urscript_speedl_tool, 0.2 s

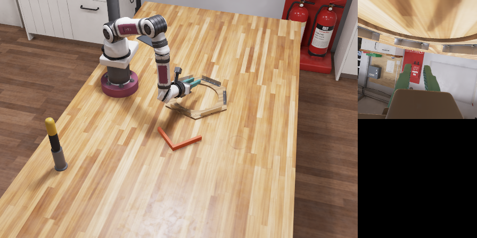R 94 1031 1419, 53 29 80, -84 8 53, 22. Camera 1107, 1 66 75, 100 -2 0

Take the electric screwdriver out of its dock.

speedl(in_tool([0.032, 0.027, -0.226, -0.01, 0.34, -0.32]), a=5)
rq_move(76)
